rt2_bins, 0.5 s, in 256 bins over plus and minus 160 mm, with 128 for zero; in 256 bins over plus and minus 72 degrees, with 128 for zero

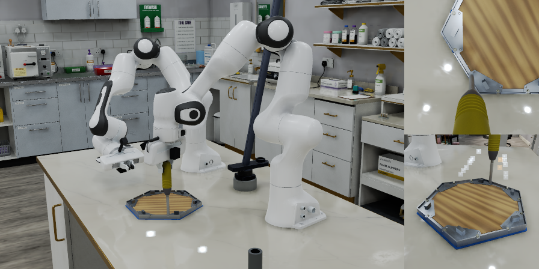R 434 -233 100, -20 94 -26, 98 21 0, 9. L 424 136 194, 3 -5 -100, -87 -49 0, 34. Camera 1062 1658 707, -45 -86 -23, -89 46 -2

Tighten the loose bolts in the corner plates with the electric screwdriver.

0 128 128 128 128 128 128 224 127 128 132 128 128 128 169
